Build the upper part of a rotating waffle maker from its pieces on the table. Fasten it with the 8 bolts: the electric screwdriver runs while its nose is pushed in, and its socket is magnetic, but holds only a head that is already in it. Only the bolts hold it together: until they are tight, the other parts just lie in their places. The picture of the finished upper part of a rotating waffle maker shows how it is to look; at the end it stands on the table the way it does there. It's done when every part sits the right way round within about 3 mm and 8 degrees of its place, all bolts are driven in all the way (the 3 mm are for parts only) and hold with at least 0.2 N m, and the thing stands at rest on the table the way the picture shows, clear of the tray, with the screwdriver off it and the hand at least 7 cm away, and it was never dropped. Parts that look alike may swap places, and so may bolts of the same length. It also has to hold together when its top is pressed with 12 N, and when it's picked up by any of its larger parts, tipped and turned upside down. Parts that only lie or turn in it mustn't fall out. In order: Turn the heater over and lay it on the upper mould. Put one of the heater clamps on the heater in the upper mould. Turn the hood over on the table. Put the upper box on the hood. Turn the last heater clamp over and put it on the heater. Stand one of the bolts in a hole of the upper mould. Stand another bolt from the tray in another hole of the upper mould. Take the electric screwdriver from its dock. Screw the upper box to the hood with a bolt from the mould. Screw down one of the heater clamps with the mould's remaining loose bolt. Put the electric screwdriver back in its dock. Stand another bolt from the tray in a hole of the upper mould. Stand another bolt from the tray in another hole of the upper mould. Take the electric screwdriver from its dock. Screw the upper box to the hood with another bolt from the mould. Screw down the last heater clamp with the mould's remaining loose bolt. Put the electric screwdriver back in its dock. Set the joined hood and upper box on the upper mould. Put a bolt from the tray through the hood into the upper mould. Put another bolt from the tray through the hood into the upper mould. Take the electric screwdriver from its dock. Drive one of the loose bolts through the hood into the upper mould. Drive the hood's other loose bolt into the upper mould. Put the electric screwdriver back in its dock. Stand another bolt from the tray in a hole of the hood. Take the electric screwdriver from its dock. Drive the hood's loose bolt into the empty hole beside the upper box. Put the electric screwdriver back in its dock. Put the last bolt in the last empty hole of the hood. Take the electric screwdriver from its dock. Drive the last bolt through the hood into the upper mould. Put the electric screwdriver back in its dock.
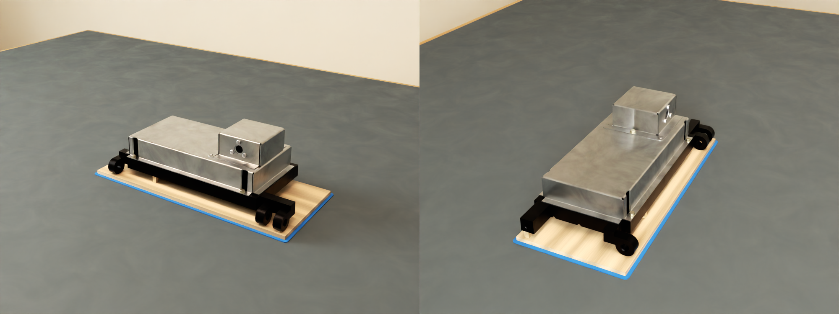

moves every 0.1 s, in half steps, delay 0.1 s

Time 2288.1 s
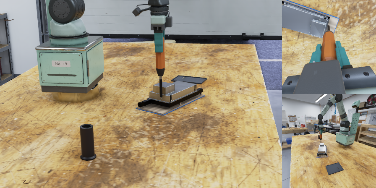C518 R517588651501600500481500402032e467472684

R495438509500504500500
R498438527500508500500
R501440550500510500500
R503454575500514500500
R505472592500516500500
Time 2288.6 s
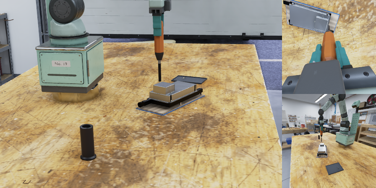C518 R516572661501600500473500404032e456466690

R505504595500516500500
R505528592500516500500
R503550578502516501500
R502562561502516501500
R499554538500510500500
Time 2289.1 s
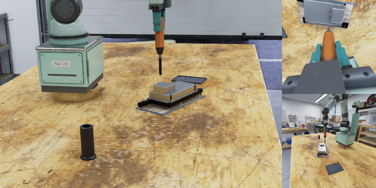C518 R518579681500600500460500408032e459467696

R499538520500506500500
R499520507
hold
hold
hold
